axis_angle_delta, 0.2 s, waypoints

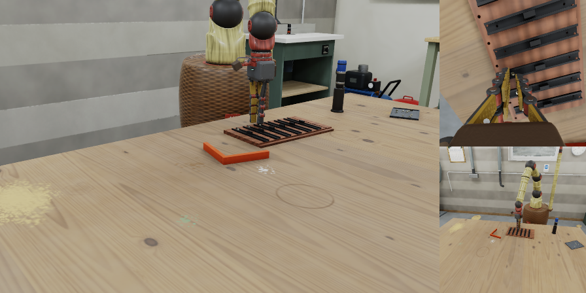R 486 23 42, 0 0 -100, 98 22 0, 11. Base. Camera 1772 -334 389, -93 17 -32, 17 98 2

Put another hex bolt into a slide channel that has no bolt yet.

position: 0.7 3.9 2.0; rotation: -0.01 0.00 -1.00 9.6; gripper: 1.5
base: 0.0 0.0 0.0
